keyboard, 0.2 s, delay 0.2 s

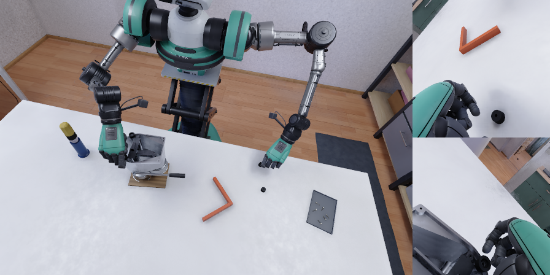R -241 661 395, 1 100 -4, 13 -5 -99, 18, tips 17 24 106, 18 70 108, 6 44 74, -10 40 65, -21 40 58. L 312 822 494, 0 100 0, 68 0 74, 18, tips 17 -24 107, 17 -70 108, 6 -44 74, -10 -40 66, -21 -39 60. Base. Camera 851, 4 80 60, 100 -5 0

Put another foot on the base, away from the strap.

R> x1 L> a3 f2 s1 x1
